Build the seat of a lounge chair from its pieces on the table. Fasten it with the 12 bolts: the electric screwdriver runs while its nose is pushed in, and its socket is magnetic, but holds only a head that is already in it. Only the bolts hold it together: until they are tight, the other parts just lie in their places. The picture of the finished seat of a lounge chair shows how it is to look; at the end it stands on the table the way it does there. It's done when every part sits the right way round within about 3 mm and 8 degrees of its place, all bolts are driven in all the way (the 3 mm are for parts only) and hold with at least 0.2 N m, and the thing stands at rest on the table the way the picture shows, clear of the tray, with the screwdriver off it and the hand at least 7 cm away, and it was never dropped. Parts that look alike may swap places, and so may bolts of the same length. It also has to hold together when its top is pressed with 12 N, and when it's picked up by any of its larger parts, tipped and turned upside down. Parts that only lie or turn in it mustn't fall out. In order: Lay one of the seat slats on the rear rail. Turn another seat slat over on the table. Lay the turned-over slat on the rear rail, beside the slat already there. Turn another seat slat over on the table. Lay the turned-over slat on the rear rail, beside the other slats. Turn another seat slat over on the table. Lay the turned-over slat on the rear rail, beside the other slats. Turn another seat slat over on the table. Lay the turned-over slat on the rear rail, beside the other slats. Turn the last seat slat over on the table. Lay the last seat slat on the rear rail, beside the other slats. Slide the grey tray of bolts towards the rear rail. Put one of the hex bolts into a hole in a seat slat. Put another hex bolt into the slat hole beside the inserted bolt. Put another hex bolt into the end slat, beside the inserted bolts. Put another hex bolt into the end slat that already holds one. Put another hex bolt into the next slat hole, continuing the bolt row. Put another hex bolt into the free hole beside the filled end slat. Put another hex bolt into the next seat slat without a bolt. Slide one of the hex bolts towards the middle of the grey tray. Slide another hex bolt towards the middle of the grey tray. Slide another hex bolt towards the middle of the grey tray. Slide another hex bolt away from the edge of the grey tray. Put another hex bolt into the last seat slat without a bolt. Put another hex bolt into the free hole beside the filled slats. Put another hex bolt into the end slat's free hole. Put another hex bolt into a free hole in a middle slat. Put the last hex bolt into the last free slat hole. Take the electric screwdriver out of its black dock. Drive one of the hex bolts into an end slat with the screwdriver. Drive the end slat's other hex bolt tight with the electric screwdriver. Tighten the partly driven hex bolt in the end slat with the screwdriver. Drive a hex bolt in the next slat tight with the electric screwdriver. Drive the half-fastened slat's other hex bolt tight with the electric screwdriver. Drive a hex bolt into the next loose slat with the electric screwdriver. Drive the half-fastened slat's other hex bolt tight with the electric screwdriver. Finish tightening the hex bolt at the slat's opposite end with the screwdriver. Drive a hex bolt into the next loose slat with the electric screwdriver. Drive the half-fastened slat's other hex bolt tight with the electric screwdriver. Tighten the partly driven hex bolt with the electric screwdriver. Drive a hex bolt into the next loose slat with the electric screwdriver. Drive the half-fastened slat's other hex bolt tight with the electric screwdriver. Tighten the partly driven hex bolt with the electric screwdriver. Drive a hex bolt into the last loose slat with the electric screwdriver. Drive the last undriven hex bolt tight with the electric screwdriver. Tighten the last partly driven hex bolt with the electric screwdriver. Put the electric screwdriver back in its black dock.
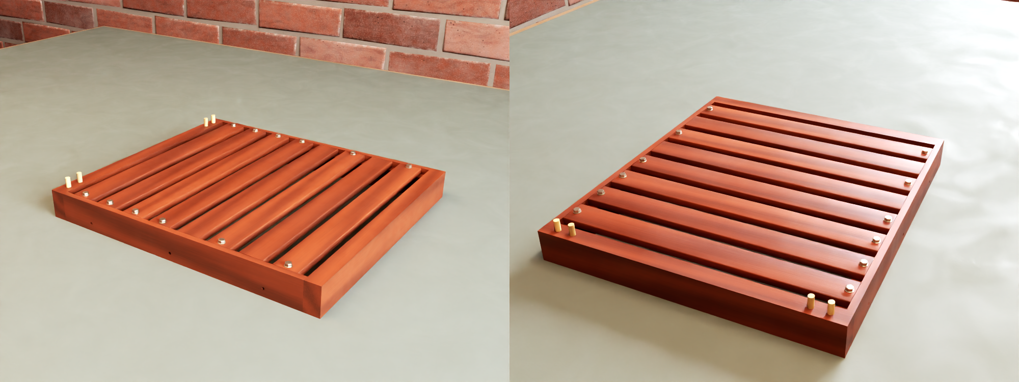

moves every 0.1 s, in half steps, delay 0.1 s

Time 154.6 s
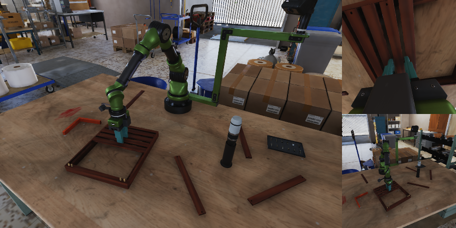C533 R446639410500600501470500405030e488532452

R497492501
R500486500498502499500
R504480497498502499510
R514476491497506501500
R524472481495514502500
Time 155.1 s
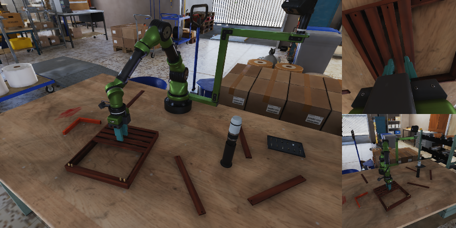C533 R446635410500600499469499405030e489530454

R542476473490522502500
R560486464487530500500
R575496456486534497500
R585500452482538495500
R590500455481540492500
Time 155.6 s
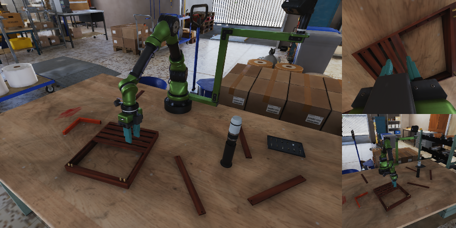C533 R462631400499599488445490417040e497526457

R590498459482540491500
R591500462482538486500
R591506465483538482500
R589510473484538480500e529496502
R590510480486536479500
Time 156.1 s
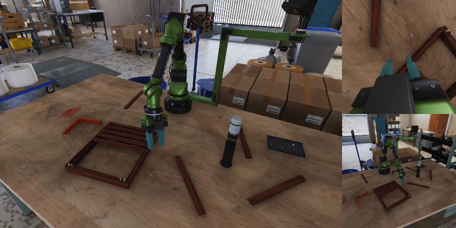C533 R487631390504596471417487446040e506524459

R584512488488532480500
R570516492490528481500
R553516494493520483500
R531510496495512488500
R514504499497506494500
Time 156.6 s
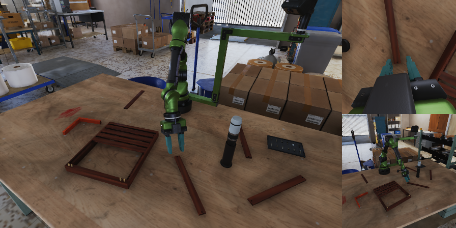C533 R506635387511591460404499470040e510523459

R504500500
hold
R500500500
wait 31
R500500500500500500497
R503504499500500500508
R503512499
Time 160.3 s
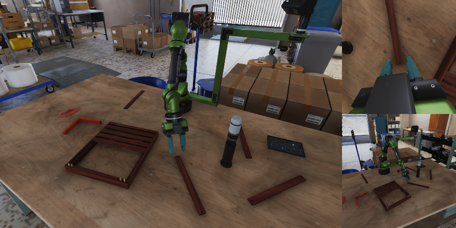C533 R507635387512591459404500472040e510523459

R502524501
R502532501
R500532500500500500497
R500524500
R500516500
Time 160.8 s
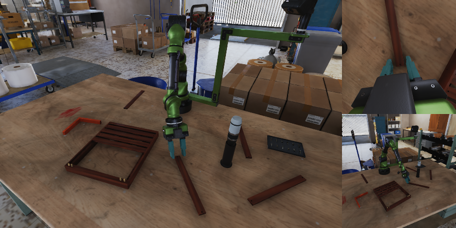C533 R508642387512591459404500472038e506526454

R500510500
hold
hold
R500500500500500500497
hold
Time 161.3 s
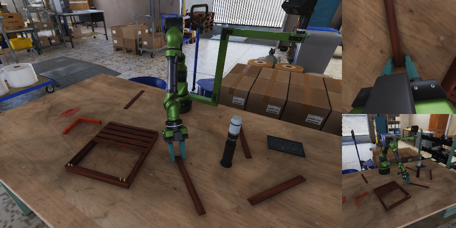C533 R508645387512591459404500472035e504527453

R500500500500500500497
hold
R500500500500500500497
hold
R500500500500500500497
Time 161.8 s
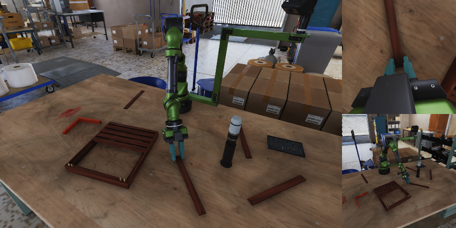C533 R508645387512591459404500472026e504527453

hold
hold
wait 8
R500496500
R500490500
R500482500
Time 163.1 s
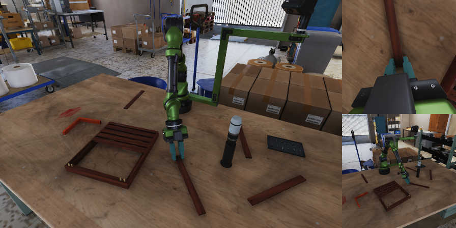C533 R508644387512591459404500472024e504527453

R497472501502500501500
R495458504506498501500
R493446510512496504500
R486436518518494505500
R481430524525492509500
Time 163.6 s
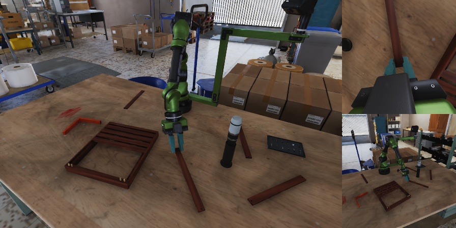C533 R507633388511593466405500470024e512523459

R480426530528490511500
R481422535532490512500
R479424534532490512500
R478426529532490512500
R478430529534490513500
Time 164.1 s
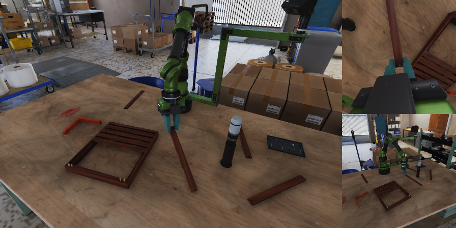C533 R501612397502600493408500461024e516519468

R479434534533488515500
R481438535531488514500
R479442534531488514500
R479448534533488515500
R480450537532488517500
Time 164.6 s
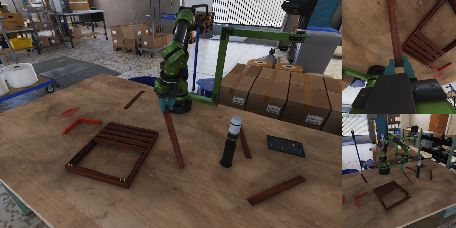C533 R494594407487597522412499452024e517519468

R484452539530488516500e515504492
R486456538530488516500
R488460535531488519500
R489464533530488520500
R491470534528490520500e504502497
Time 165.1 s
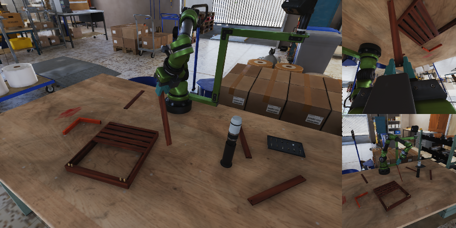C533 R490581417468583546418500443024e520520467

R490478536528490520500
R487482536527490521500
R489486537527490521500e501500503
R492492536527488521500
R492500536526488523500e499500502
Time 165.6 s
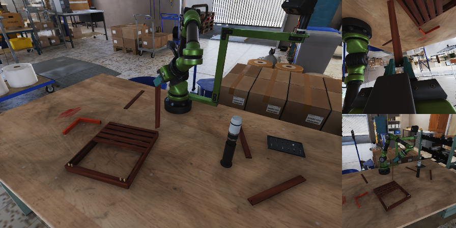C533 R487575427448560560424500435024e521520467

R492506536526490523500
R489512537526490523500
R491520534524490524500
R492528532522492523500e504508484
R497534528519492519500
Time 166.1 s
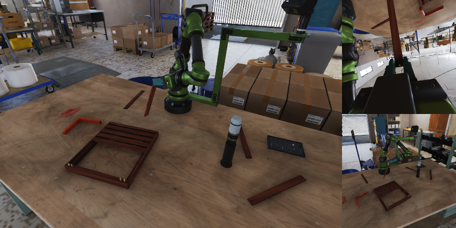C533 R485579437431531565431499427024e523521467

R500536521513494514500
R508534506506496506500
R515528492499498497500
R525524479490500488500
R535524469484500483500
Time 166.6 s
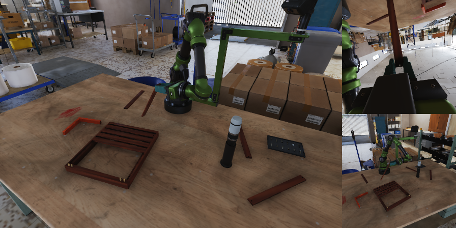C533 R487588439426522564435500424024e524524461

R542524464480500478500
R549524458477500474500
R553528456477500472500
R552534458477500472500
R549538458476500473500
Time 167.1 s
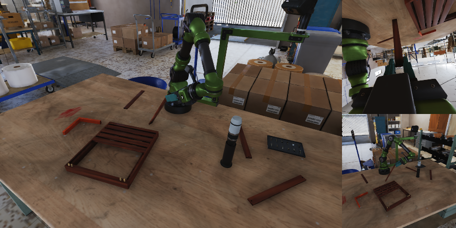C533 R500595428435550556435500424024e524524460

R547542459476500473500
R544546460477500472500
R544546465477500472500
R542546468476500473500
R536550471476500473500
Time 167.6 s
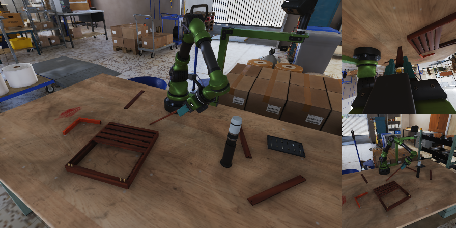C533 R513607417451576542435500424025e523525458

R530554473477500472500
R528556474477502472500
R523558478476500473500
R517564484476500473500
R515566490477500472500
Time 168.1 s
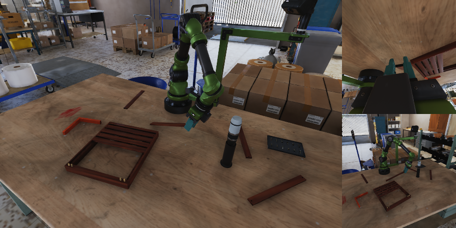C533 R521623410473594523434500425024e520524458

R512566490477500474500
R506560492478500477500
R503554495481500481500
R499548497485500485500
R500538500490498488500
